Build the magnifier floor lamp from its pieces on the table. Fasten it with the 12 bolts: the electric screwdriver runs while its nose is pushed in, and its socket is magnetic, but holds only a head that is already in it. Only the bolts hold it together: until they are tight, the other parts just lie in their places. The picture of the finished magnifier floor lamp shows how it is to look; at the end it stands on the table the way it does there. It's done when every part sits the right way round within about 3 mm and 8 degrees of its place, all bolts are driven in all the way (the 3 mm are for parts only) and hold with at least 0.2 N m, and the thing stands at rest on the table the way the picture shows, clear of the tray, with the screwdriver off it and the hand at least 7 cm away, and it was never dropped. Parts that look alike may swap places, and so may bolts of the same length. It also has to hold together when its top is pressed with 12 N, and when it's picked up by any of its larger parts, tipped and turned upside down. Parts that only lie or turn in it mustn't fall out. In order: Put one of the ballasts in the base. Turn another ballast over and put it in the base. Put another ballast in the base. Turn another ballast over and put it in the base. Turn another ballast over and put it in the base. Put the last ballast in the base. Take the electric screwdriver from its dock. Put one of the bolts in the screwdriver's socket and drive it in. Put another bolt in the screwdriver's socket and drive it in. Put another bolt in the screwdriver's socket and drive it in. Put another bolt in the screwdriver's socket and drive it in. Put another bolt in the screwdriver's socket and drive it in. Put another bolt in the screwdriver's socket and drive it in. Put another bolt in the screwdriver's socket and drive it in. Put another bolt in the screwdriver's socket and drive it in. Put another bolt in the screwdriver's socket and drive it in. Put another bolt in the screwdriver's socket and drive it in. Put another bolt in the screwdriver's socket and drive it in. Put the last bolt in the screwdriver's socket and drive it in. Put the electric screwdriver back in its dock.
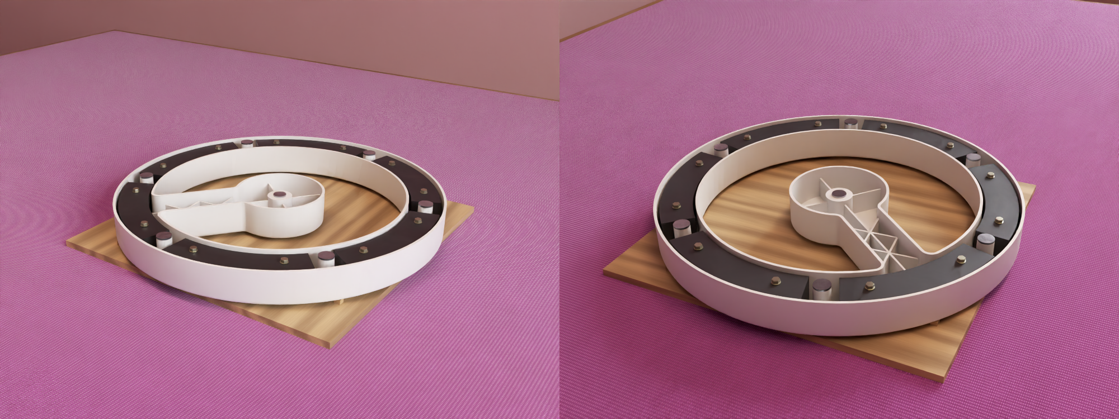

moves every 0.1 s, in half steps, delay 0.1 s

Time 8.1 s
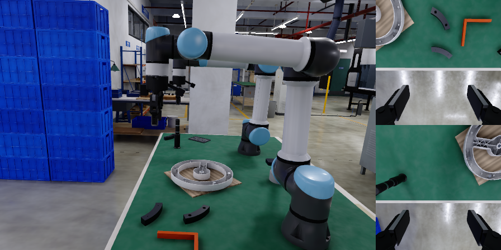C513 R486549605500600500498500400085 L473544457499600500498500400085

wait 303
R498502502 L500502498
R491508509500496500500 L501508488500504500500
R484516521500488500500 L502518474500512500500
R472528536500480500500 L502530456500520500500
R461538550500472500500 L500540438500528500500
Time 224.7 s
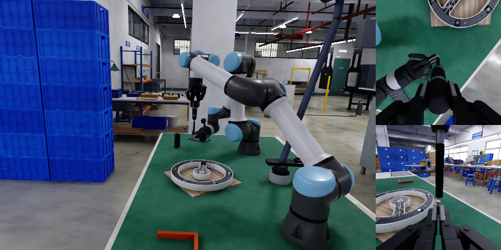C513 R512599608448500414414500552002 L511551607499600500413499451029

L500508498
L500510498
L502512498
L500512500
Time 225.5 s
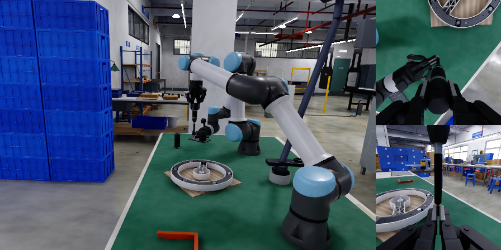C513 R512600608448501414414500552003 L511554606499600500413499451029

R500496500
L500506500
L500498500
L500496500
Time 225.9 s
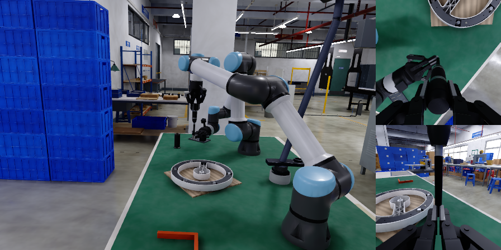C513 R512599608448501414414500552003 L511554606499600500413499451029

L500498500
L500498500
hold
hold
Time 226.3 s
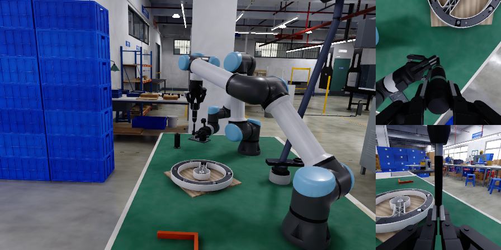C513 R512599608448500414414500552002 L511554606499600500413499451029

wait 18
R500500500500500500514
R500500500500500500503
hold
R504500504
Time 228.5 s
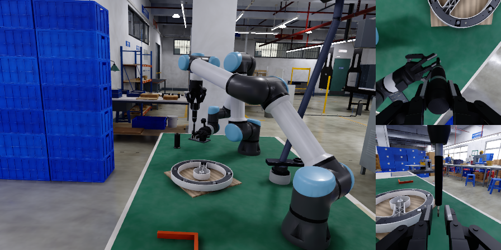C513 R512599608448500414414500552007 L511554606499600499413499451029

R507500511500498502500 L496498498
R512502523505490509500 L491498487
R516506538511482515500 L483498470
R519510552516472524500 L477504450
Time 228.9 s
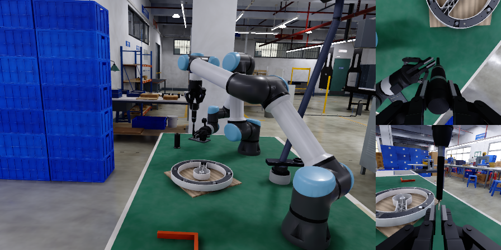C513 R515600613454501411411492546008 L509554603499600500413499451029

R518512564521460530500 L469510429
R518512568525454537500 L466518414
R518514568526452539500 L465520406
R518516566528452539500 L467522402
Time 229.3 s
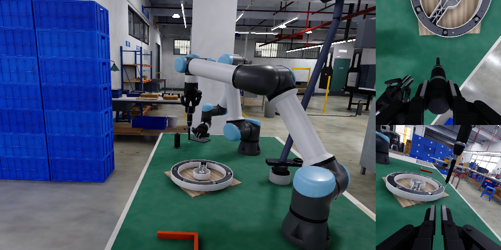C513 R519602628482509402408464514008 L502558586499600500413499451029

R518516564528450539500 L468522398
R516514566528450539500 L466524398
R513514570528450539500 L465524400
R513516572528450539500 L467526406
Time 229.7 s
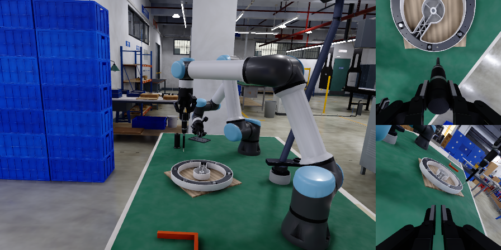C513 R523606642511529405424440473008 L494564564499600500413499451029

R515516572528450539500 L470528415
R517516572528450539500 L478530436
R517514572528450539500 L486530458
R513514572528452539500 L492524479
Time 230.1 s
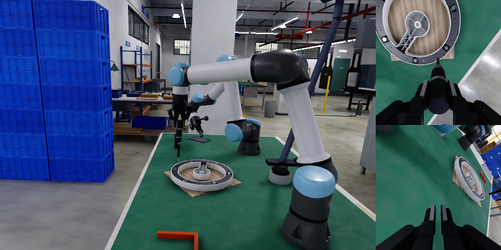C513 R526609658530553421459432439008 L489571550499600500413499451029

R509516573530450539500 L497516494
R509516573530450539500 L498508500
R509516571528452539500
R511514571530452539500
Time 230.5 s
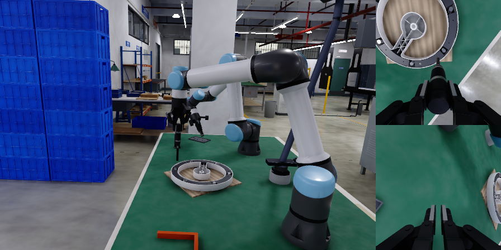C513 R528612673535576446503441419008 L489573549499600500413499451029

R509514571530450541500
R507514571530452541500
R509516571530452539500
R512518567530454539500
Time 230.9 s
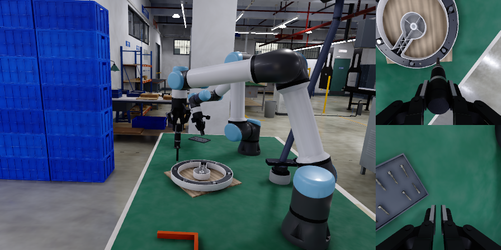C513 R531616689524594474547465419008 L489573549499600500413499451029

R512520561530454539500
R509522551527458535500
R505524537521466528500
R502524522516478520500
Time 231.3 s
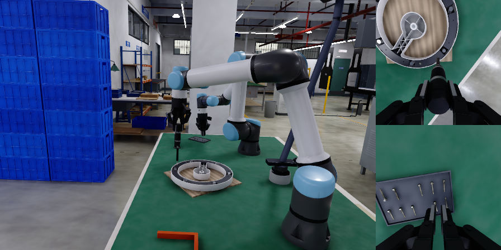C513 R533620700504600495574494433008 L489573549499600500413499451029

R501520508511490511500
R500512502506496505500
hold
hold
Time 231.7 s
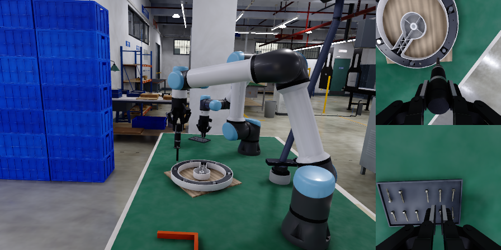C513 R533623701499600500578500437008 L489573549499600500413499451029

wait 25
L500500500
R502502500 L502502500
R504506502 L502504502
R506508503 L500506502
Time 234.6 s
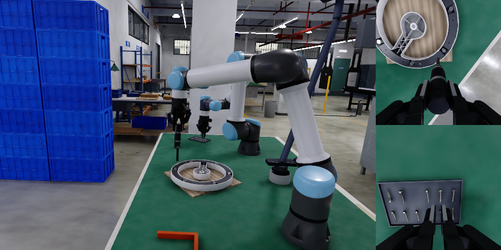C513 R533623701499600500578500437008 L489574549499600500413499451029

R506508503 L500508502
R506508505 L500506500
R506510505 L500506500
R506510503 L500506500
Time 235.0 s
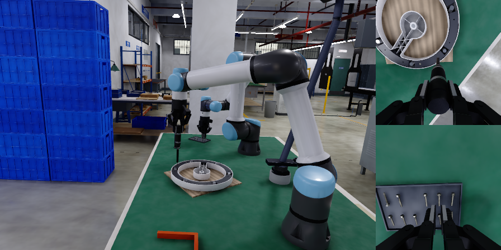C513 R534625702499600500578501437008 L489575549499600500413499451029

R506510503 L500506500
R504510502
R502510500 L500500500
R500508500 L500500500
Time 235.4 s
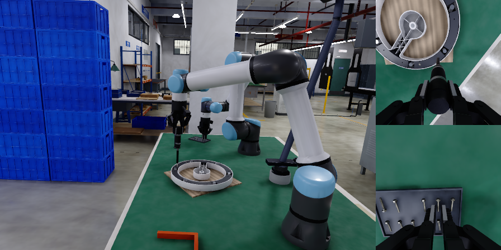C513 R535627703499600500578500437008 L489577549499600500413499451029

R500506500
R500504500
R500504500
hold
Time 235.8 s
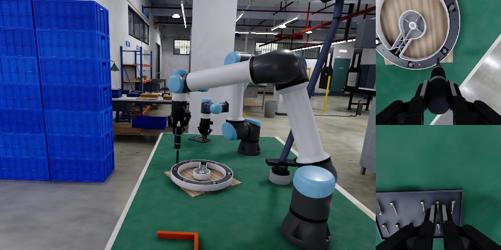C513 R535629703499600500578500437008 L489577549499600500413499451029

hold
hold
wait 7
R500500500498500500492
hold
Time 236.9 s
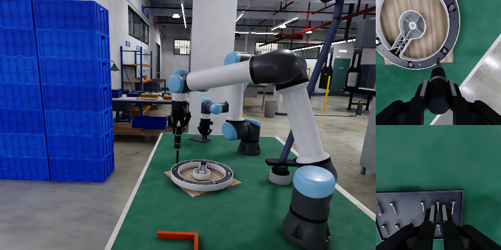C513 R535629703499600500578500437008 L489577549499600500413499451029

hold
hold
R500498500
R500492500500500498500 L500500500
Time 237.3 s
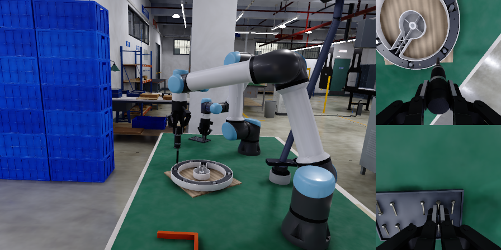C513 R535629703499600499578500437002 L489577549499600500413499451029

R500480500502502496500 L500504500
R502466496503506492500 L500508500
R503454486501508486500 L500508500
R505452468502514478500 L500508500
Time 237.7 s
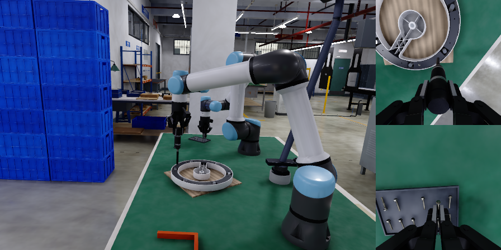C513 R536622701505600501575497434002 L489578549499600500413499451029

R509458449505518472500 L500508500
R513466429505520468500 L500510500
R516476413503520466500 L500508500
R519480405503522466500 L500510500
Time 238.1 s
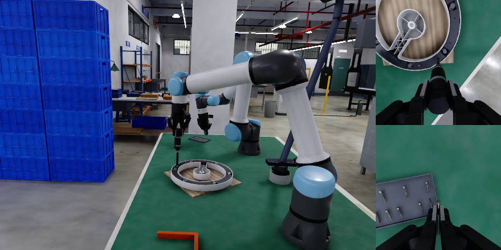C513 R538615687526596502563485424002 L489580549499600499413499451029

R519480403503522466500
R517480403503522466500 L500508500
R517482403503522466500 L500508500
R519482403503522466500
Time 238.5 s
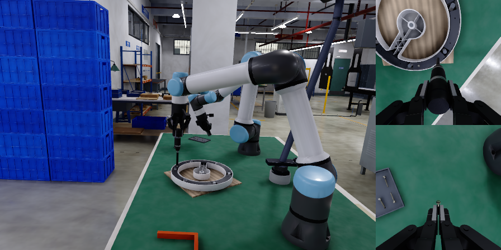C513 R542610666549587500545475414002 L489580549499600499413499451029

R517480403503522466500
R517480405503522466500 L500508500
R517480403503524466500
R518480401503524466500
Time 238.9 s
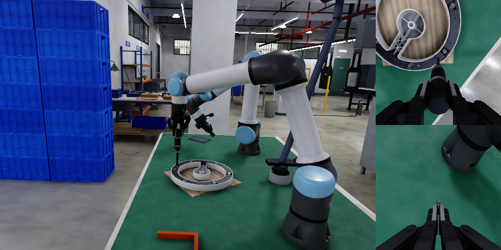C513 R546606645567574495525471408002 L489580549499600499413499451029

R518480401503524466500 L502508500
R517482403503524464500
R517480403503524464500 L500510500
R515480403503524466500
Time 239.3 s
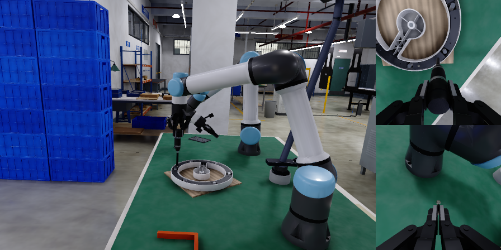C513 R549602627580558487505471404002 L489580549499600499413498451029

R516480401503524466500
R516480401503524466500
R516480401503526466500
R515480403503526466500
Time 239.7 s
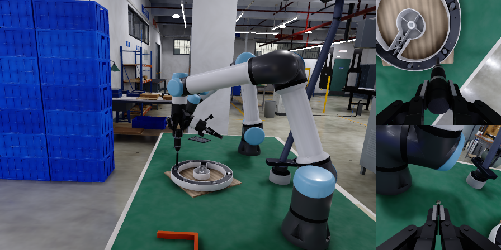C513 R553597603589536474481478404002 L489580549499600499413499451029

R515480403503524466500
R513480403505524466500 L502510500
R513480403505524466500
R513480405503524468500
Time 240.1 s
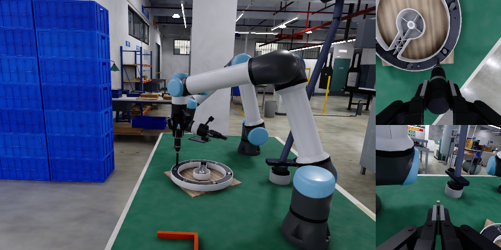C513 R556593582591516461462489408002 L489581549498600499413498451029

R512482413503524470500 L500508500
R509488433504520476500
R504492454504514482500
R502496474501508490500
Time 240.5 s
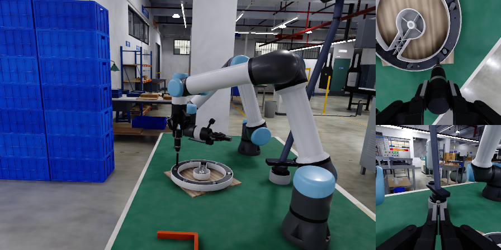C513 R558589567587502450450499413002 L489581549499600499413498451029

L500510500
R500500498
hold
hold
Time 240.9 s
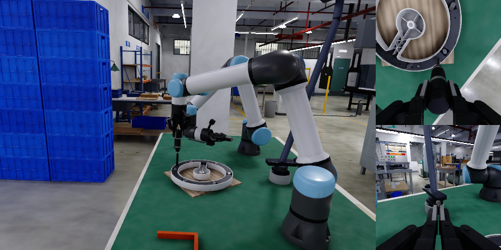C513 R558589566586500448448500414002 L489581549499600499413499451029

hold
hold
L500510500
hold
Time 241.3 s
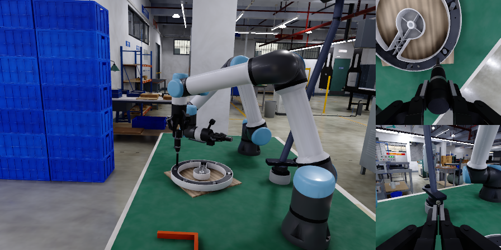C513 R558589566586500448448500414002 L489581549499600499413499451029

hold
hold
hold
hold
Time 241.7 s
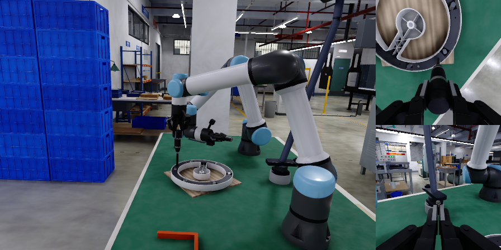C513 R558589566586500448448500414002 L489581549499600499413499451029

L500510500
hold
hold
hold
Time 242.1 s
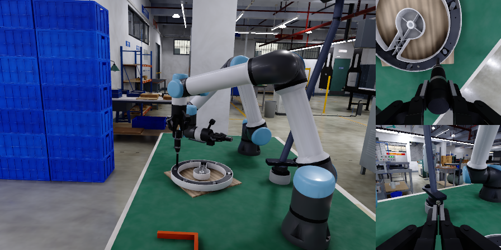C513 R558589566586500448448500414002 L489582549499600499413499451029

hold
L502510500
hold
hold
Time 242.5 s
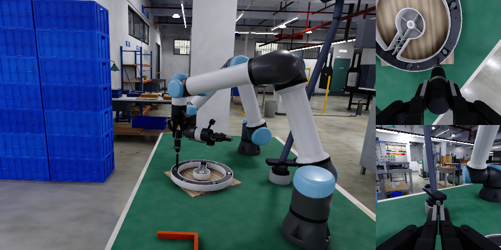C513 R558589566586500448448500414002 L489582549498600499413498451029

hold
hold
hold
hold
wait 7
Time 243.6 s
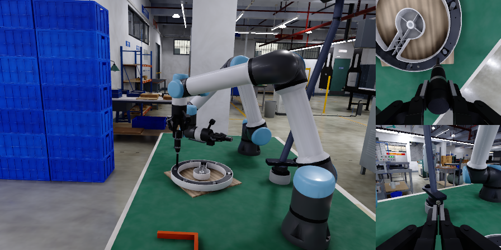C513 R558589566586500448448500414002 L489582549498600499413498451029

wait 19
L500506500
R500500500500500500507 L500502500
L500492500502502500500
L502478502500504500500
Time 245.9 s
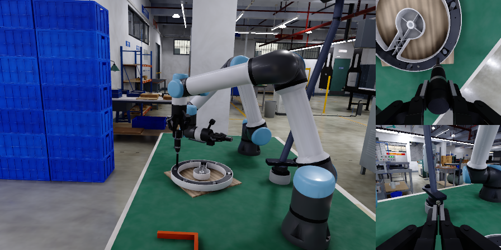C513 R558589566586500448448500414002 L489581549499600499413498451029

L512458503500510500500
L528438505500518500500
L547428511502526500500
L561426514500534500500
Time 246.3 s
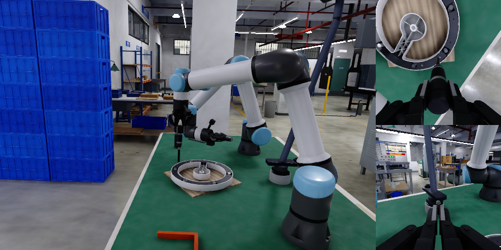C513 R558589566586500448448500414002 L493571550498600500408498461029

L571426517500538500500
L580428522500538498500
L584434522498534498500
L588440523498530498500
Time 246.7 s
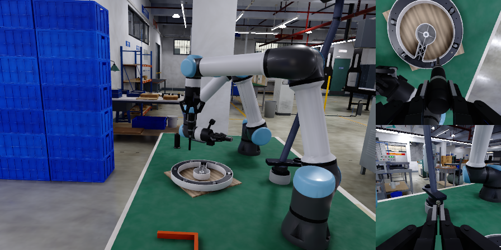C513 R558589566586500448448500414002 L509556554498600501401498487029

L592444523500522500500
L590448523500512500500
L592450523500506498500
L592456521
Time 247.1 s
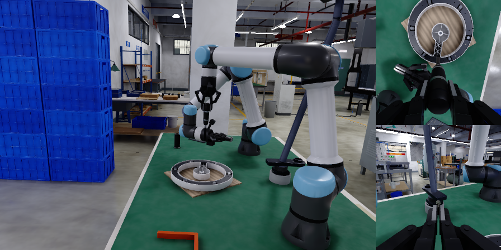C513 R558589566586500448448499414002 L529544559498600500400498501029

L599458520
L601468520
L593482519
L577496517
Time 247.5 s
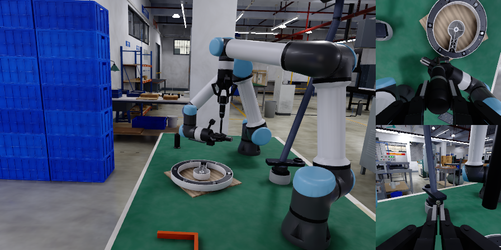C513 R558589566586500448448499414002 L550536563498600501400498502029

L555510511
L534518505
L514518501
L504512500
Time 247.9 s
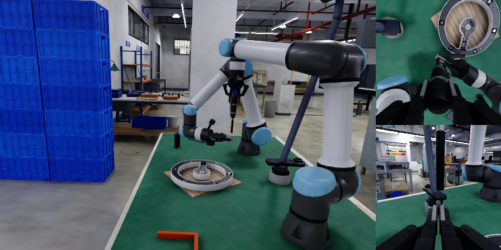C513 R558589566586500448448500414002 L561539565499600500400499502029

L500506500
hold
hold
hold
hold
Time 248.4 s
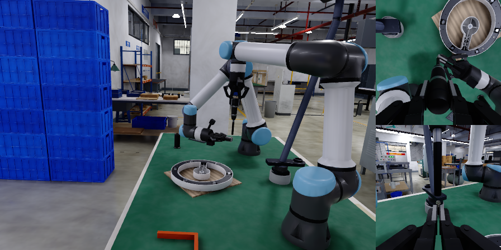C513 R558589566586500448448500414002 L561540565499600501400499502029

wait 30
L500500500
L498504500
L498506500
L498510500
L500514500
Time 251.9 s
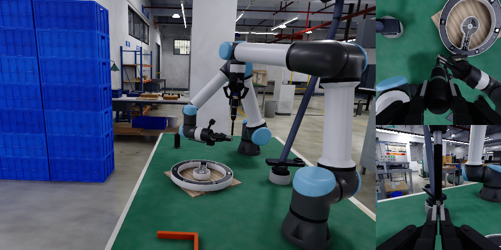C513 R558589566586500448448500414002 L561541565499600501400499502029

L500514498
L500512500
L498510500
L500510500
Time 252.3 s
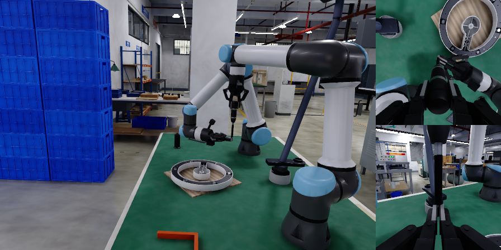C513 R558589566586500448448499414003 L561544565499600501400499502029

hold
L500506500
hold
L500504500
